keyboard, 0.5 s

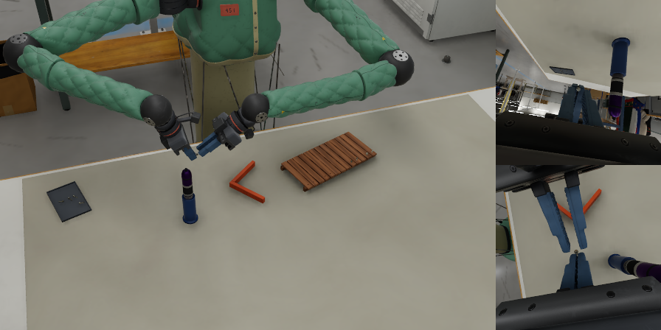R -163 1190 1336, 41 90 12, 29 0 -96, 2. L -131 1177 1345, -78 58 -24, 29 0 -96, 14. Base. Camera 1357, 0 68 74, 100 -1 0

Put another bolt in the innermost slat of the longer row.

R> x2 L> a7 f3 s3
